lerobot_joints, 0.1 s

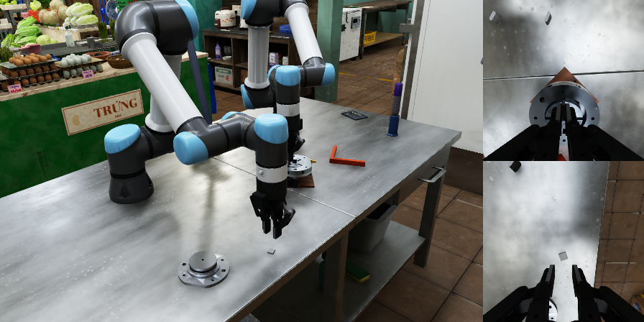R joints -5 21 106 127 90 85, 632 -334 81, -1 0 -100, 100 0 -1, 27. L joints 36 16 109 126 91 123, 422 -6 108, 2 0 -100, -100 6 -2, 4. Camera 1184 -959 673, -65 62 -43, 70 71 -4
{"right_j1.pos": -5.1, "right_j2.pos": 21.0, "right_j3.pos": 106.5, "right_j4.pos": 127.5, "right_j5.pos": 89.7, "right_j6.pos": 84.8, "right_grip.pos": 31, "left_j1.pos": 36.2, "left_j2.pos": 16.2, "left_j3.pos": 108.7, "left_j4.pos": 125.8, "left_j5.pos": 90.9, "left_j6.pos": 122.9, "left_grip.pos": 5}

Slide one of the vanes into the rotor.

{"right_j1.pos": -5.1, "right_j2.pos": 21.0, "right_j3.pos": 106.5, "right_j4.pos": 127.5, "right_j5.pos": 89.7, "right_j6.pos": 84.8, "right_grip.pos": 31, "left_j1.pos": 36.0, "left_j2.pos": 16.7, "left_j3.pos": 108.5, "left_j4.pos": 125.6, "left_j5.pos": 90.5, "left_j6.pos": 122.7, "left_grip.pos": 0}
